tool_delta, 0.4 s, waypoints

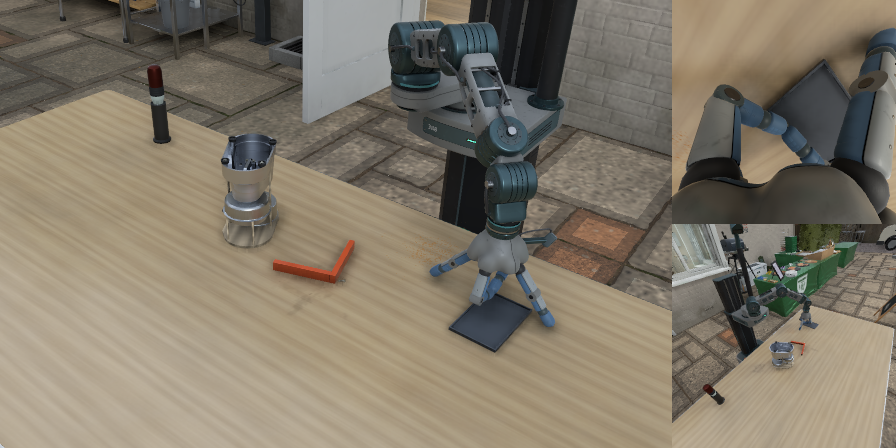R 322 884 1110, 0 100 0, -60 0 -80, 0, tips 0 -9 128, 119 0 142, 0 9 128, -121 0 141. Base. Camera 888, 2 54 84, 100 -3 0

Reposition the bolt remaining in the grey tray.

R499499511t500501500i500500500m500499499r501500500
